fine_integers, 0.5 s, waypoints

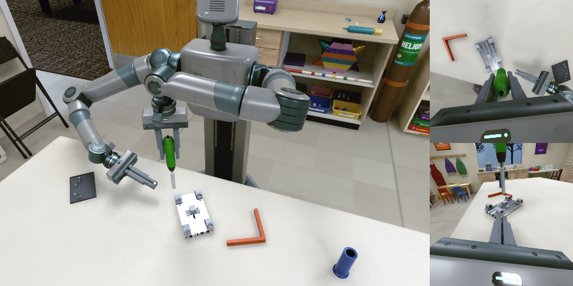R 491 -102 66, 8 96 -26, 97 -14 -21, 3. L 513 0 267, 0 0 -100, 43 -90 0, 36. Base. Camera 1135 379 889, -73 -27 -63, -35 94 1
49095,-10200,6597,-15827,-11547,-9837,276,51285,2,26680,-30631,-6903,-6,3612,0,0,0

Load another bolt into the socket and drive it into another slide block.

48505,-8148,6765,-14008,-12764,-11893,0,48778,-7126,25722,-30704,-6907,13,2648,-1,2,-3
